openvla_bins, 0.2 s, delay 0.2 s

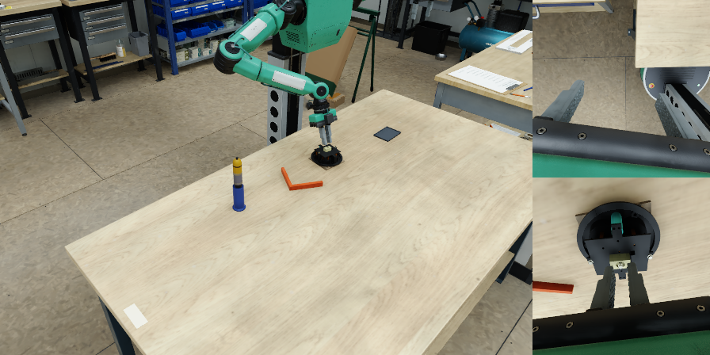R 248 -150 1691, 21 93 31, 80 -34 50, 16. L 773 -812 2067, -1 81 58, -85 30 -43, 92. Base. Camera 960, 0 -81 -59

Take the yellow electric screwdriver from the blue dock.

122 114 127 147 120 140 94 128 128 128 128 128 128 214 128 128 128
